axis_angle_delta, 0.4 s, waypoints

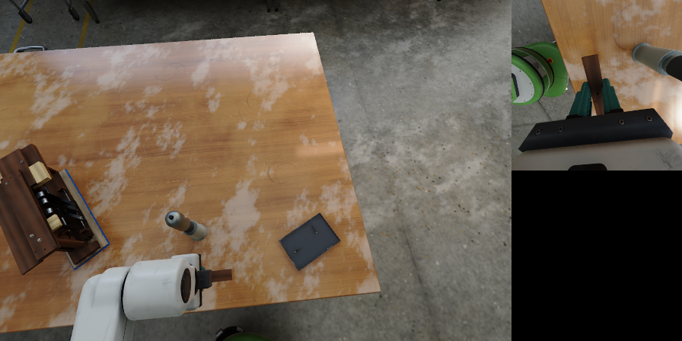R 425 330 105, 1 0 -100, 90 44 1, 23. Base. Head 20 68. Camera 495 215 705, 35 13 -93, 34 -94 0

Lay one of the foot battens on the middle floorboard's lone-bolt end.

position: 0.2 0.0 16.6; rotation: -0.93 -0.38 0.03 0.5; gripper: 0.0
base: 0.0 0.0 0.0
